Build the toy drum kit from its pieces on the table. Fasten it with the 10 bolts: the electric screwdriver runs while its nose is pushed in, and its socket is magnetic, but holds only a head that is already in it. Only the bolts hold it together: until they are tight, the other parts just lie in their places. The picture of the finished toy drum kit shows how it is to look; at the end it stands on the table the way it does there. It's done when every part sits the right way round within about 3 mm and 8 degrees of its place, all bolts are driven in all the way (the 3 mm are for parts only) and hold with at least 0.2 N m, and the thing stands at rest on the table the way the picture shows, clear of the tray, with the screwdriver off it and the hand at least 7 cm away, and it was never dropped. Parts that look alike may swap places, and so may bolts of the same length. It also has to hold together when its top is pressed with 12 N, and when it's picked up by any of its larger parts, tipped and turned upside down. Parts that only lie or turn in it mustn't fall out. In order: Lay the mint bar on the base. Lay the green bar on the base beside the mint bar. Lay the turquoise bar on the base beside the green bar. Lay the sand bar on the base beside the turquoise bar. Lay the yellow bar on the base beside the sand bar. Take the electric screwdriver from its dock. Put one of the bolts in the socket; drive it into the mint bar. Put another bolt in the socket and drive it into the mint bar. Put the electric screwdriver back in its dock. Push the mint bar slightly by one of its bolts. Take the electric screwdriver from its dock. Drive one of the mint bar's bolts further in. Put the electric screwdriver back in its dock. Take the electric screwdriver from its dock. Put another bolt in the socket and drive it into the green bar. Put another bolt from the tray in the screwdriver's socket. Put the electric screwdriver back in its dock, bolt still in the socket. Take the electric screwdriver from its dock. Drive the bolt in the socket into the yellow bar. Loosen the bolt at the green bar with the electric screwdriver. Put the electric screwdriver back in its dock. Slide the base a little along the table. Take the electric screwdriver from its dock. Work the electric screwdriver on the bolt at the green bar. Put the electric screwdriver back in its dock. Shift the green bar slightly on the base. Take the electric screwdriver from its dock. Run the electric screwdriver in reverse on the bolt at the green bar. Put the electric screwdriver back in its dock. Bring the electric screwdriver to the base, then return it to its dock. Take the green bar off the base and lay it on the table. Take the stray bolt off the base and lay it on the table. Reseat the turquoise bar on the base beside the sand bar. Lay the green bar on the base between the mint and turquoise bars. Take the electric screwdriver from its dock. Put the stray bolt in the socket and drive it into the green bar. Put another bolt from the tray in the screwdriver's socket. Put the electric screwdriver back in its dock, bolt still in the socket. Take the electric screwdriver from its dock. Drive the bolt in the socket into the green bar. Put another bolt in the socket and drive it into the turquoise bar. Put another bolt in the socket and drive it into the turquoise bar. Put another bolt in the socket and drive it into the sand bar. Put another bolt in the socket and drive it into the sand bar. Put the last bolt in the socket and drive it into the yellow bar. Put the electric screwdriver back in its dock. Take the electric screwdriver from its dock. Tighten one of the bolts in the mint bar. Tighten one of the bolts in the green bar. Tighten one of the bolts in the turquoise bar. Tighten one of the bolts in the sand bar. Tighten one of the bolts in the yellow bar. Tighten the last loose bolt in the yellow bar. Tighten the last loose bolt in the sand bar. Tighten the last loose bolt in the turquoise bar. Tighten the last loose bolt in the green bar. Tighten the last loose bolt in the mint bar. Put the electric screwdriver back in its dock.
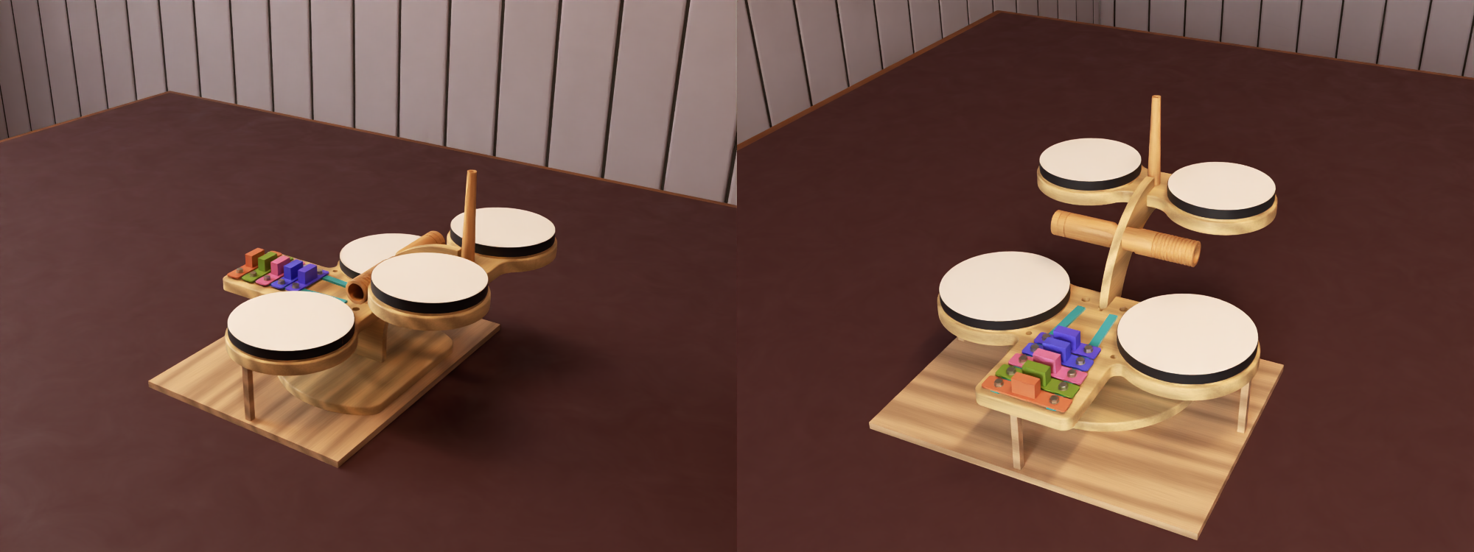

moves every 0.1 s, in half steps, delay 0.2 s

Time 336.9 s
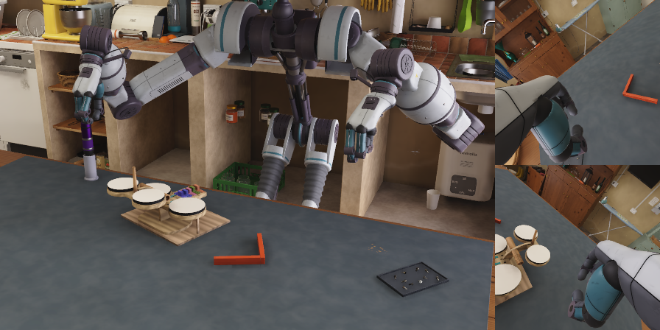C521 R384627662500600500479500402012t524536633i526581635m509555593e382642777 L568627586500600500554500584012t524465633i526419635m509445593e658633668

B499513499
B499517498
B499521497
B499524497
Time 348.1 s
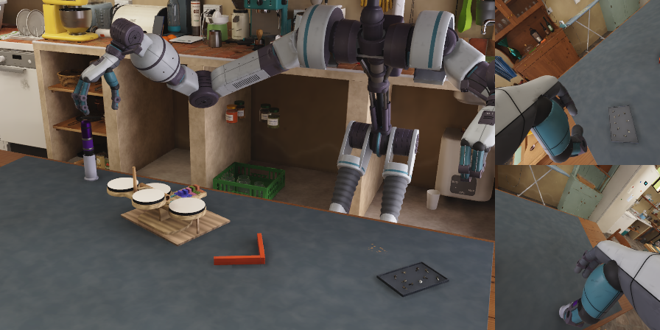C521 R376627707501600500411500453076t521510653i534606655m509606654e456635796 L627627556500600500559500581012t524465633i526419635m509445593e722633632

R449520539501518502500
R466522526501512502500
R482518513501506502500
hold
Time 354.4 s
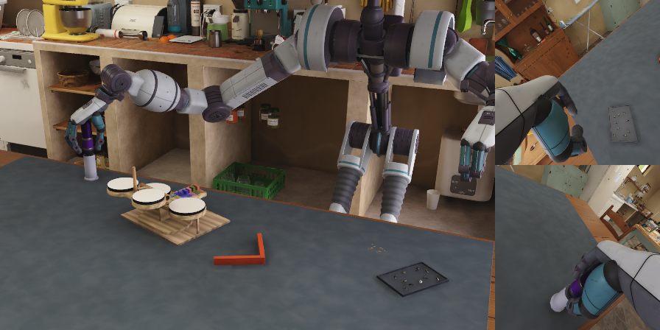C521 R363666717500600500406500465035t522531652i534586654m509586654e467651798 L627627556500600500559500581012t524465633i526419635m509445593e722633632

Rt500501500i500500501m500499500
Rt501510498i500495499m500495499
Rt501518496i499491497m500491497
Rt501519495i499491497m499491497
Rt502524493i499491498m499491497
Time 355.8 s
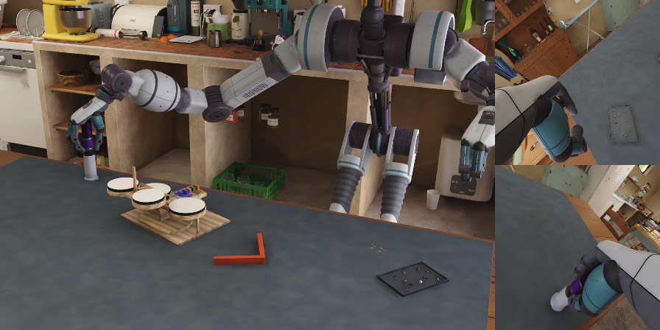C521 R363666717500600500406500466026t522533653i534579654m508580653e467651798 L627627556500600500559500581012t524465633i526419635m509445593e722633632

Rt501514497m500496499
Rt501512497i499497499m500497499
Rt500511498i499498500
Rt501519495i499494499m500494498
Rt502529491i499489497m499489496
Rt503530490
Rt503531490i498487496m499487495
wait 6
Rm500488496
Ri499488497
hold
Rt502530490
Rt502529491i498489497m500489496
Rt502528492i498490497
Rt502527492m500490496
Rt502526492
Ri499491497
Rt502525492m500491496
Rt502525493
Ri498491497
Rt502527492i498490497m499490496
hold
Rt502528491m499489496
Ri498489497m500489496
hold
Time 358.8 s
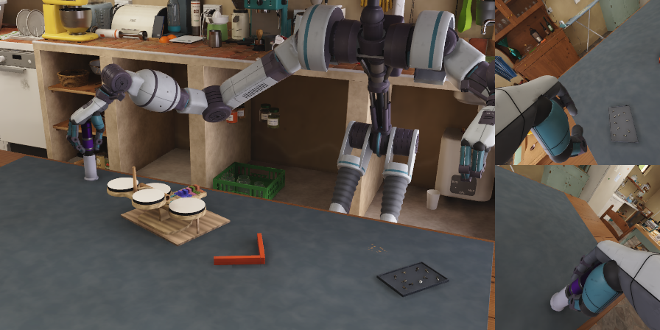C521 R363666717500600500406500466026t522533653i533579654m509580654e467651798 L627627556500600500559500581012t524465633i526419635m509445593e722633632

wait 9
Rt502527492
hold
hold
hold
Rm500490496
hold
hold
hold
hold
R498500501 L495502496t500497500i500503500
R498498501 L488506491500502500500t500495500i500504500
R497492499 L476514480500506500500i500504500
R499484498 L463522464500508500500i500504500
R500472500 L455534455500510500500t500498500i500504500
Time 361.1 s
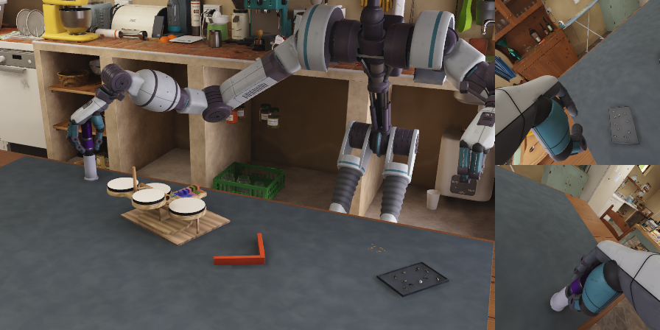C521 R363666717500600500406500466026t522534653i533579654m509580654e467651798 L625629554500600500561500580006t524461633i526423635m509445593e720634631

R499460503 L452548457500512500500t500498500i500504500
R501452502 L458564463498512501500t500497500
R504446500i499489497 L468580468498512501500t500497500
R505440497 L480592475498512501500t500499500i500501500m500500499
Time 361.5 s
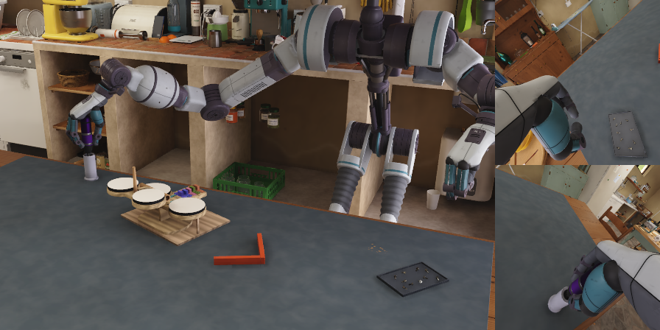C521 R363659717500600500406500466026t521534653i533579654m509580654e465648798 L615638546500600501567499574001t524458633i527427635m509445593e710638626

R501430497 L487598482498512501500t500499499i500503499m500501496
R504428495t503526492 L490602487497512499500t500499499
R515434491500498500500 L488602491497510499500t500498499m500500496
R530442479500492500500t503525492 L486592492498508501500t500499501i500498501m500500503
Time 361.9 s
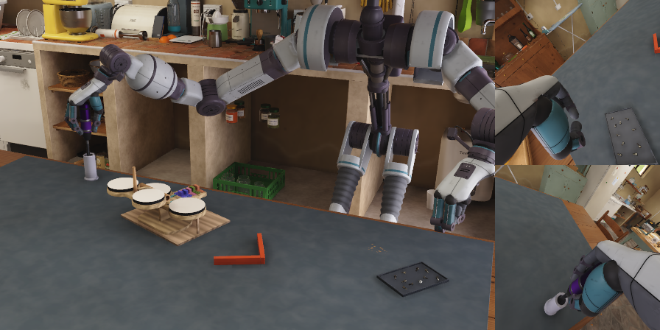C521 R363646717500600500406500465026t521534653i534579654m509580654e461642798 L612658541500600501573499568000t524456632i527430634m509446590e708645630

R545452467500486500500 L490578492498508501500m500500503
R562462452499480498500 L495560492498508501500
R575470439501476497500 L499544494m500500501
R583474432502474499500 L500526496500502500500
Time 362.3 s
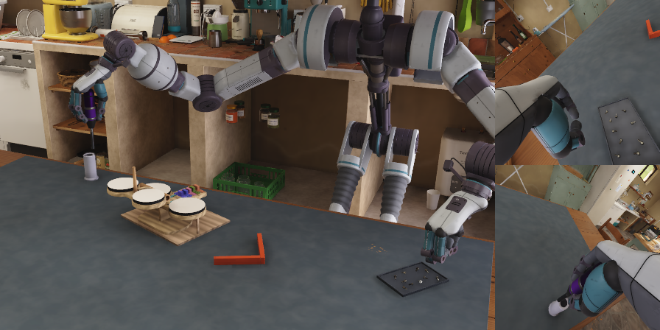C521 R372636710500600500410500457026t522534653i534579654m509580654e459640797 L609675539500600500577500563000t524455633i527428635m509446592e706651633

R583478432500472500500
R583484432499474498500 L500502500
R583486432499474498500
R584486434499474498500
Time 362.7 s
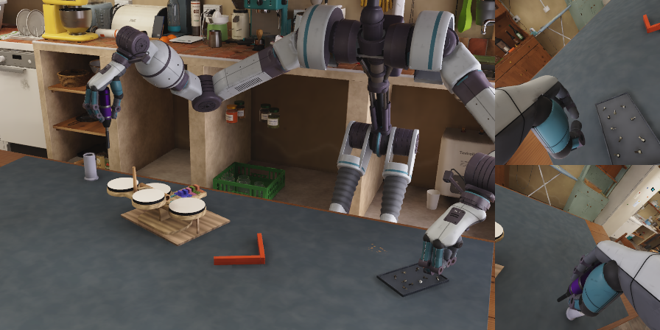C521 R389632696499600501419500441026t522534653i534579654m509580654e458640794 L609678539500600500578500563000t524455633i527428635m509446592e705652633

R588486436499474498500
R591484434501474497500
R592484431501474497500
R590482430499474498500
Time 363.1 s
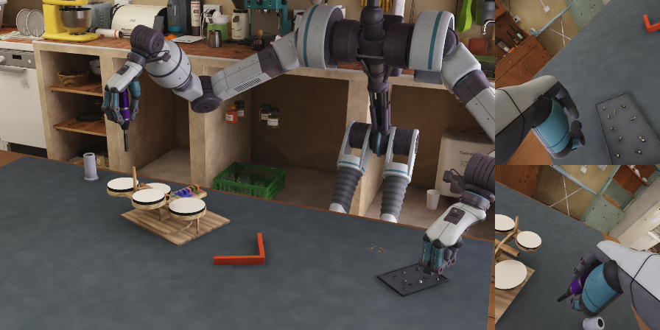C521 R407629682500600501432501427026t522534653i534579654m509580654e456639790 L609678539500600500578500563000t524455633i527428635m509446592e705652633

R588484429499472498500
R586486430499472498500e491504447
R584486434499472498500
R586488435498472497500
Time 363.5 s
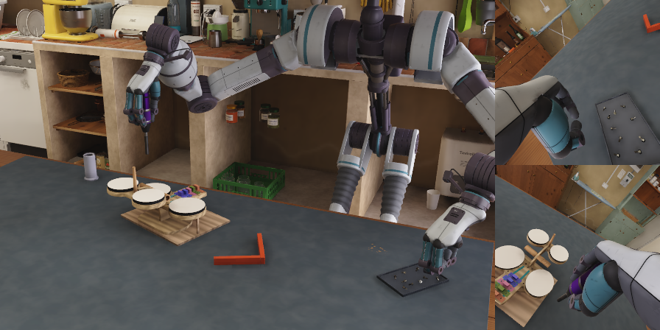C521 R426626668499600502447501415025t522534653i534579654m509580654e454638781 L609678539500600500578500563000t524455633i527428635m509446592e705652633

R589488431499474498500
R592492431499474498500
R593498433499474498500 L502500499
R589500438499474498500
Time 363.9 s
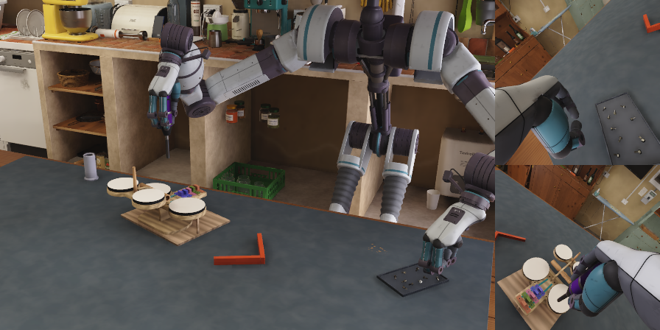C521 R446625652500600502466502406025t522534653i534579654m509580654e452638768 L609678539500600500578499563000t524455633i527428635m509446592e705652633

R584500438499474498500e513518426
R574498445499476498500
R562502452499480498500
R544502465499486498500i497489496
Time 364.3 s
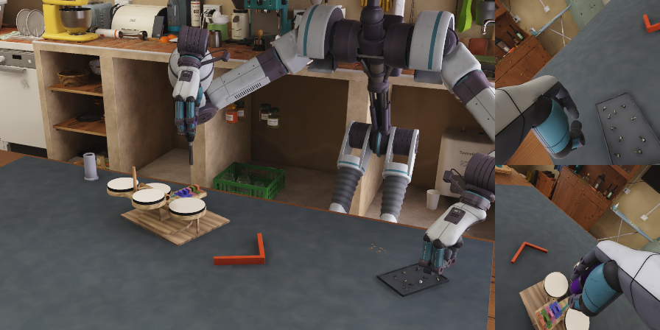C521 R462625641499600502482502402025t522534653i534579654m509580654e454641753 L609678539500600500578500563000t524455633i527428635m509446592e705651633

R527502479499492498500
R513498490t503525492
Rt504526492m499489496
Rt504528491i498488496
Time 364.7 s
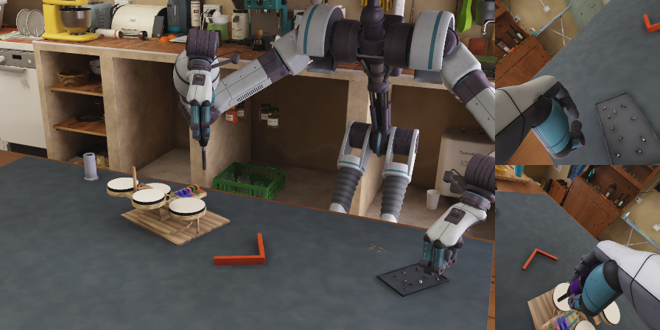C521 R468626636500600502489502401026t522534653i533580654m509580654e456643747 L609678539500600500578500563000t524455633i527428635m509446592e705651633

Rt503528491i498487496m499488496
R500498500
hold
hold
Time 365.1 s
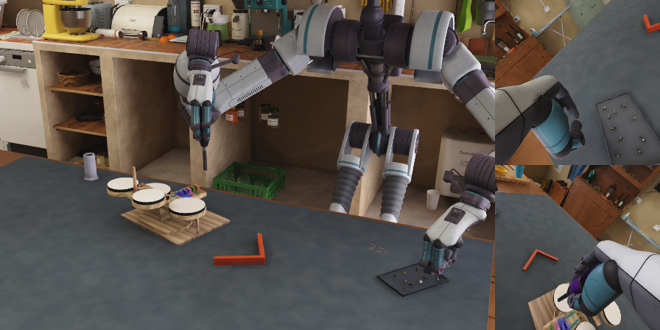C521 R468626636500600502489502401025t523534653i533580654m508580654e456643747 L609678539500600500578500563000t524455633i527428635m509446592e705651633

Rt501527491
hold
Rm500489496
hold
Rt501527492
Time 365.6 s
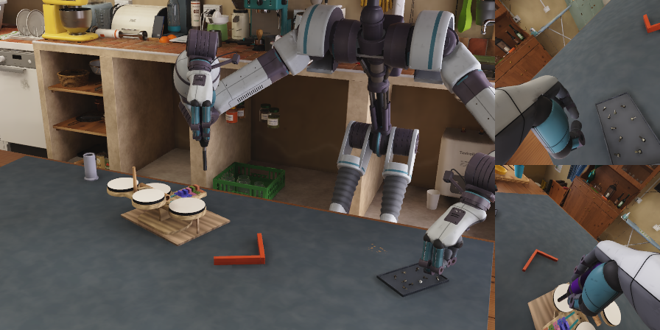C521 R468626636500600501489501401025t523534653i533580654m508580654e456643747 L609678539500600500578500563000t524455633i527428635m509446592e705651633

hold
hold
Rt501526492i499488497
Rt501525492m500490496
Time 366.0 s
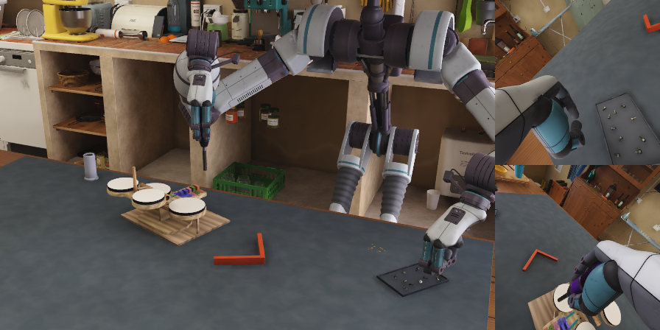C521 R468626636500600501489501401025t522534653i533580654m508580654e456643747 L609678539500600500578500563000t524455633i527428635m509446592e705651633

hold
Rt501524493i498489497
Rt501523493m500490496
Rt501522493m500491496
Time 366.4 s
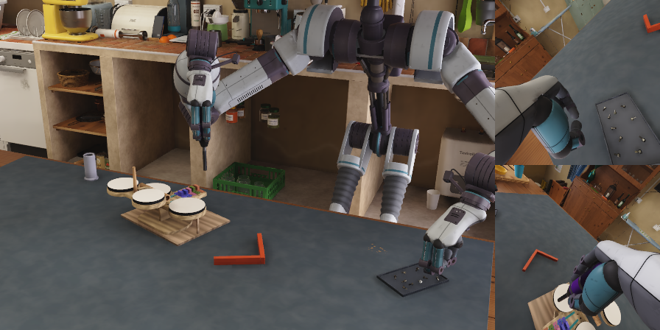C521 R468626636500600501489501401025t522534653i533580654m508580654e456643747 L609678539500600500578500563000t524455633i527428635m509446592e705651633

Ri499490497
Rt501522494
hold
Rt501523493m500490496
hold
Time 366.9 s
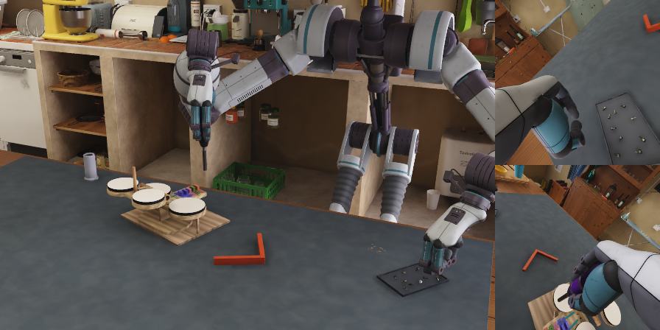C521 R468626636500600501489501401026t521534653i534580654m509580654e456643747 L609678539500600500578500563000t524455633i527428635m509446592e705651633

Rt502523493i498490497
hold
hold
hold
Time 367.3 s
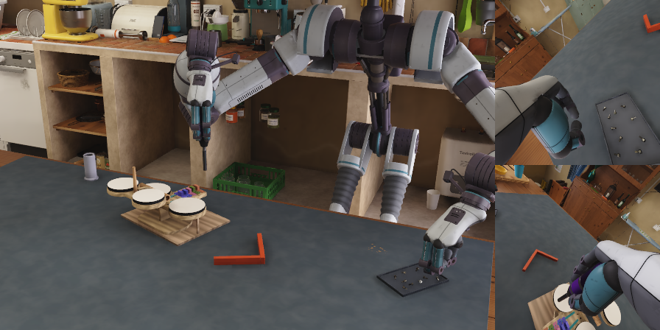C521 R468626636500600501489501401026t521534653i533580654m509581654e456643747 L609678539500600500578500563000t524455633i527428635m509446592e705651633

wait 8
Rt503523493
hold
hold
hold
hold
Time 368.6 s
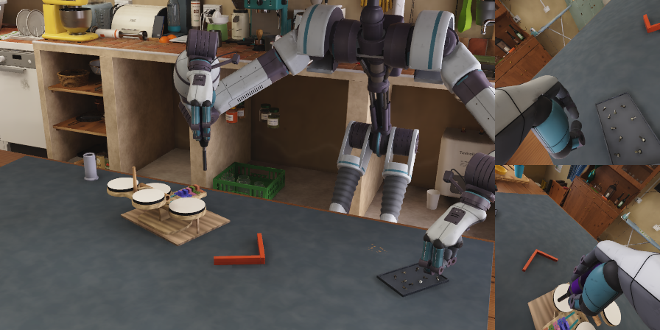C521 R468626636500600501489501401026t522534653i533580654m509580654e456643747 L609678539500600500578500563000t524455633i527428635m509446592e705651633

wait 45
Ri498489496
hold
Ri498489497 L499500503
Rt503525492 L495500510498502501500
Ri498488496m500489496 L490500522499504503500
L484500538501508502500
L478504551501510502500
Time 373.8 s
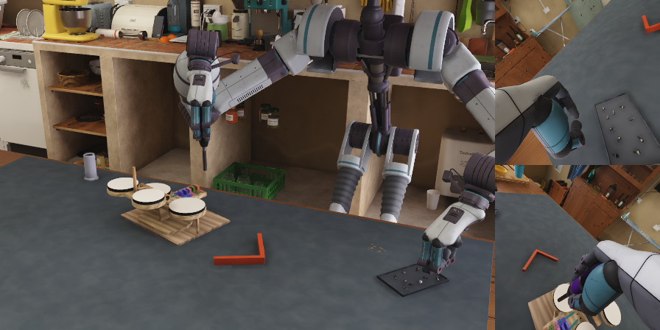C521 R468626636500600501489502401026t522534653i533580654m509580654e456643747 L608678542499600500579501561000t524455633i527428635m509446592e706652634

L472514557502512503500
L472524557502512503500
Rt502526492 L477534547502512503500
L483538534502510503500
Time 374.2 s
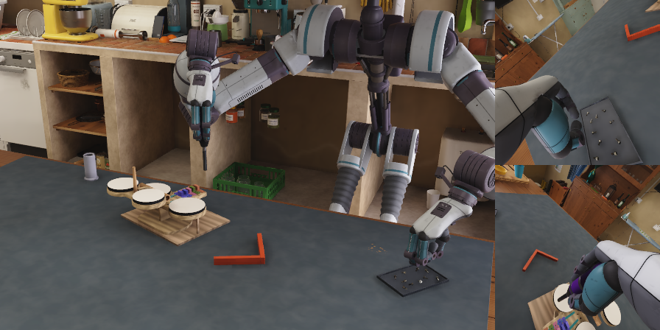C521 R468626636500600501489501401026t522534653i533580654m509580654e456643747 L603681552498600501583501555000t524455633i527428635m509446592e708655638

L489534521502506503500
L494524509
L498514504
Rt502525492 L500504500500502500500
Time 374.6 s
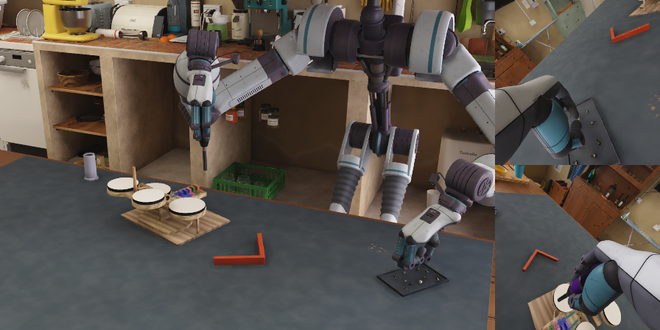C521 R468626636500600501489501401026t522534653i533580654m509580654e456643747 L600688557496600502586503551000t524455633i527428635m509446592e708657641

L500500500
hold
hold
hold
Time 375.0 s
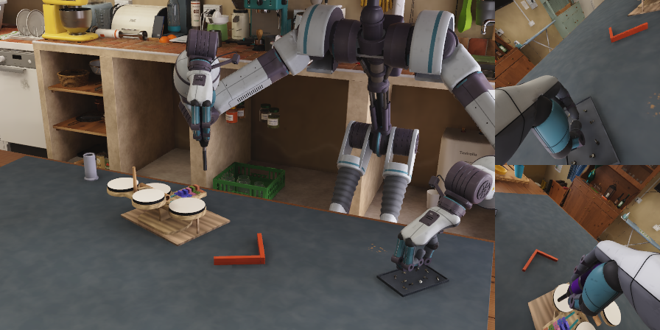C521 R468626636500600501489501401026t522534653i533580654m509580654e456643747 L600688557496600502586503550000t524455633i527428635m509446592e708658641

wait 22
Rt501526492
hold
hold
Rt502525492
hold
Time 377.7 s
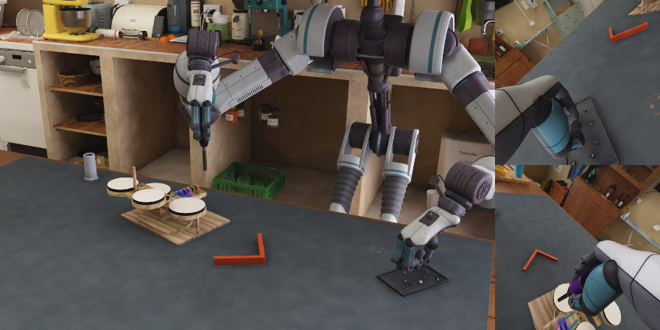C521 R468626636500600501489501401025t521534653i533580654m509581654e456643747 L600688557496600502586503550000t524455633i527428635m509446592e708658641

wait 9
L499502506
L496506509
L492510517500502500500
L486514523
Rt503525492i499489497 L487518525500502500500
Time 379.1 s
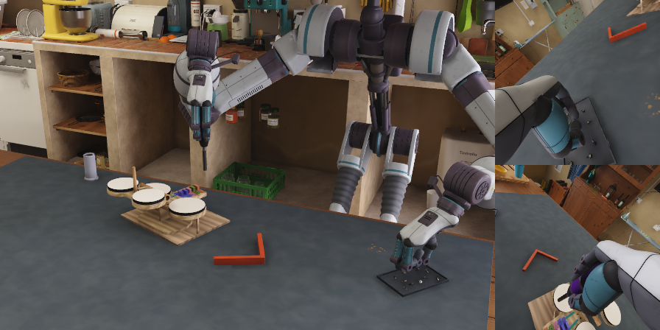C521 R468626636500600501489501401025t521534653i533580654m509581654e456643747 L599689559496600502587503550000t524455633i527428635m509446592e708658642

L491520520500502500500
L496518512
L499516506
L501512502
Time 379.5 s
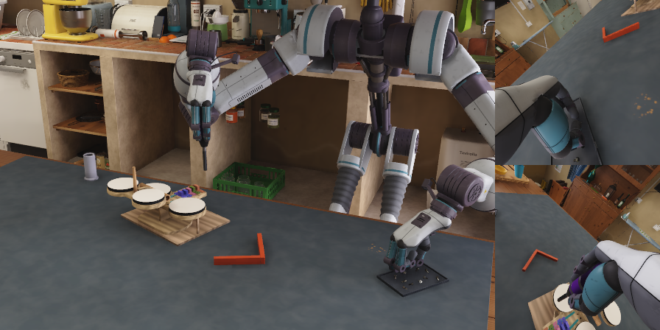C521 R468626636500600501489501401025t522534653i534580654m509581654e456643747 L597694563496600502587503549000t524455633i527428635m509446592e708660644

hold
L500502500
hold
hold
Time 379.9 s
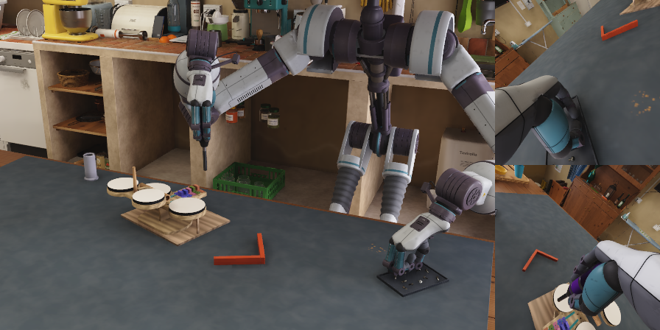C521 R468626636500600501489501401025t522534653i534580654m509581654e456643747 L597695563496600502587503549000t524455633i527428635m509446592e708661644

Rt502524493
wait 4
L500502500
L500504500
hold
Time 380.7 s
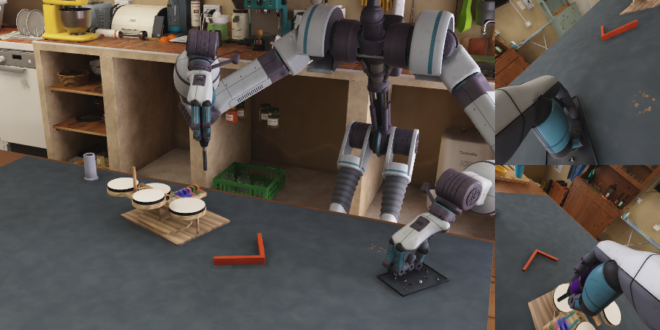C521 R468626636500600501489501401025t522534653i534580654m509581654e456643747 L597695563496600502587503549000t524455633i527428635m509446592e708661644

hold
hold
hold
Li499500500
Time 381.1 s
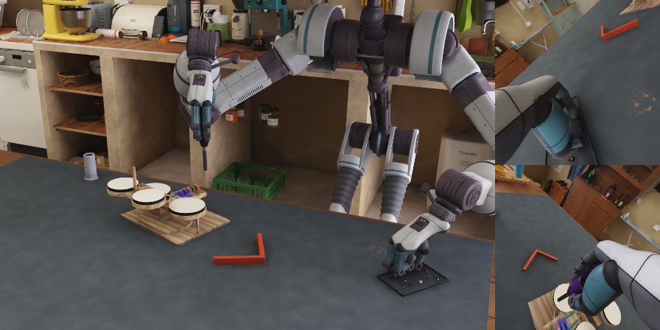C521 R468626636500600501489501401025t522534653i534580654m509581654e456643747 L597695563496600502587503549000t524455633i527428635m509446592e708661644

hold
Li499500501
Lt500499500i500501501
Rt503524493 Lt500495500i501504500
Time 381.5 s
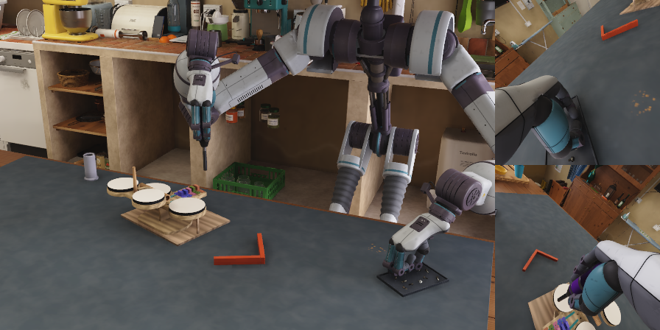C521 R468626636500600501489501401025t522534653i534580654m509581654e456643747 L597695563496600502587503549000t524455633i527428635m509446592e708661644

Li501505500
L501502502500502500500t500496500i501505500
L501496502t500500499i499500500
Rt502524493 Lt500499499i500501499m500500498
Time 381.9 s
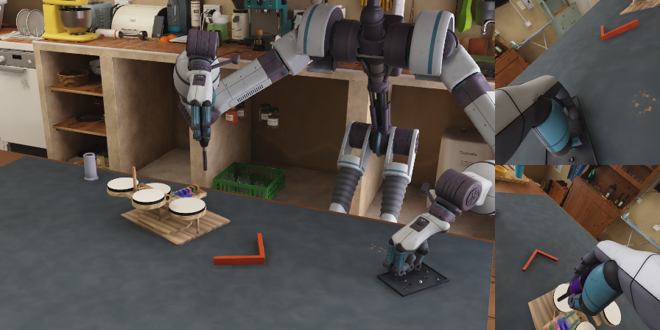C521 R468626636500600501489501401026t522534653i534580654m509580654e456643747 L597695563496600502587503549000t524451633i528433635m509446592e708661644

L500504500m500500497
Lm500500497
L500502500i500501500m500500497
hold
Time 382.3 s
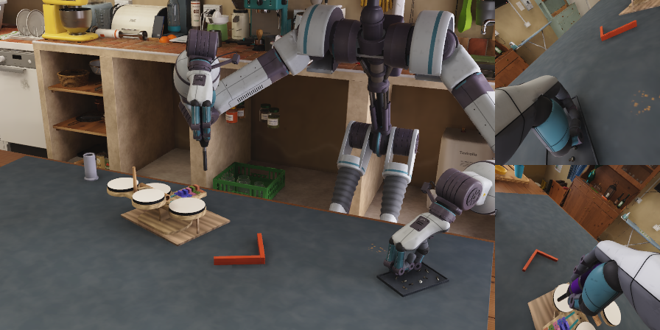C521 R468626636500600501489501401026t522534653i534580654m509580654e456643747 L597696564496600502588503548000t524450632i528434634m509446590e708661644

Lm500500498
hold
hold
hold
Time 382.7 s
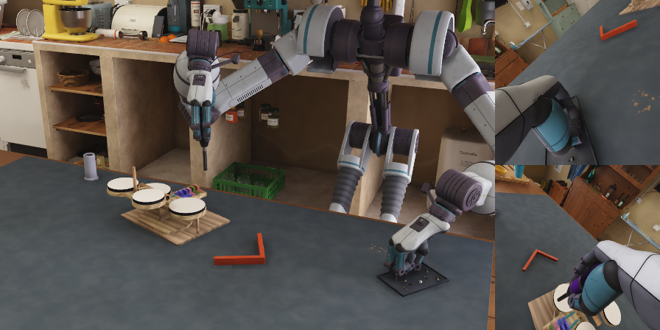C521 R468626636500600501489501401026t522534653i534580654m509580654e456643747 L597695563496600502588503548000t524450632i528434635m509446587e708661644

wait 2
Lt500499500
Lt500498500i500501500m500500499
L502498499m500500498
L501494497
L499490498i500501500
L500488500m500500499
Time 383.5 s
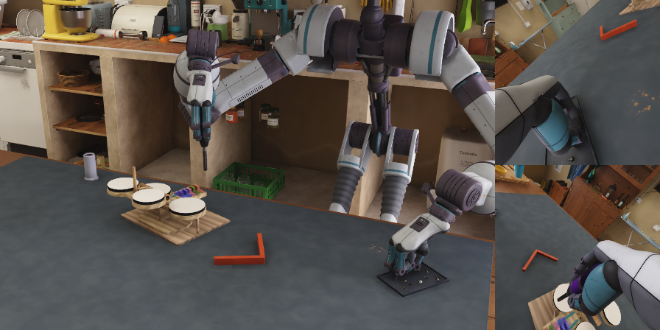C521 R468626636500600501489501401026t522534653i534580654m509580654e456643747 L597695563496600502588503548000t524449633i528434635m509446585e708661644

L501490502
L501492502t500498499
hold
hold
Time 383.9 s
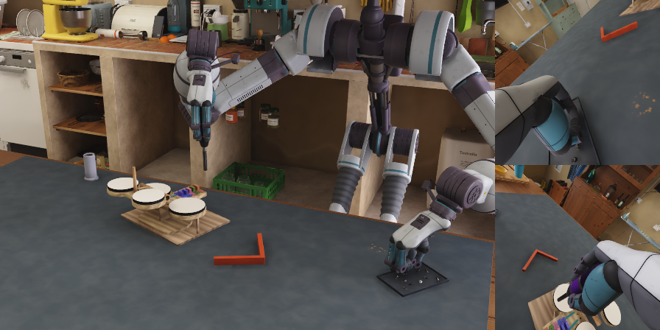C521 R468626636500600501489501401026t522534653i534580654m509580654e456643747 L597693563496600502588503548000t524449633i528435635m509446585e708660644

Rt501524493
hold
hold
hold
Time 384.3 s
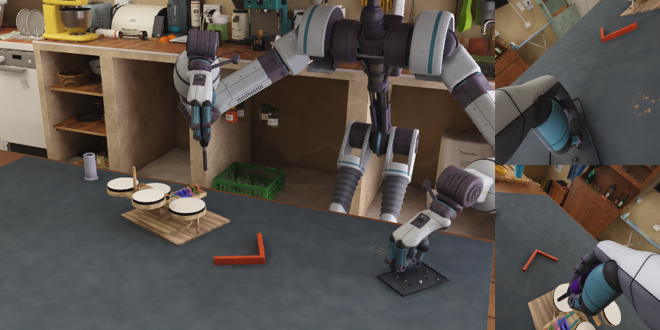C521 R468626636500600501489501401026t522534653i534580654m509580654e456643747 L597693563496600502588503548000t524449633i528435635m509446585e708660644

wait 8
Rt502524493
hold
hold
hold
L504494495t500499500m500500501
L507488489t500502500i499497500m500500503
L512482481t500505500i499494500m500502505
